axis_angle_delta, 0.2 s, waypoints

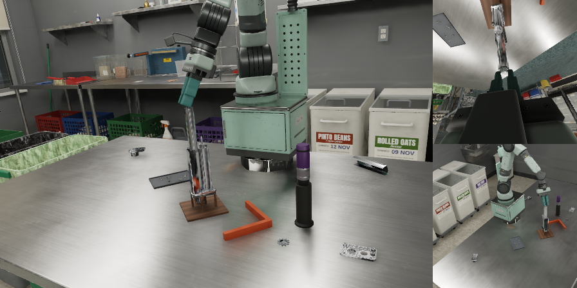R 415 -43 321, 34 -28 -90, 64 77 1, 15. Camera 1164 505 480, -81 -50 -29, -50 86 -9

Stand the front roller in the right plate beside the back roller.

position: -0.1 0.1 -0.5; rotation: 0.44 0.21 -0.87 0.1; gripper: 0.5
